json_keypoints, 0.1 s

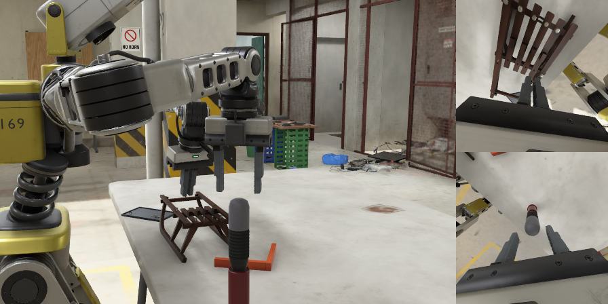R 313 -346 250, 0 0 -100, 87 -50 0, 56. L 320 64 145, -5 25 -97, -98 -22 -1, 6. Base. Camera 22 -1134 447, 32 93 -16, 95 -32 0
{"right": {"points": [312.7, -345.4, 370.1, 279.6, -326.6, 250.1, 345.4, -364.5, 250.0]}, "left": {"points": [326.2, 33.3, 261.1, 307.6, 60.7, 145.0, 333.2, 66.4, 145.2]}, "base": [0.0, 0.0, 0.000]}

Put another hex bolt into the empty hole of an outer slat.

{"right": {"points": [312.5, -344.9, 368.9, 279.2, -326.0, 249.0, 344.9, -363.9, 248.8]}, "left": {"points": [323.9, 28.7, 240.3, 304.7, 58.8, 125.0, 329.9, 64.2, 125.1]}}
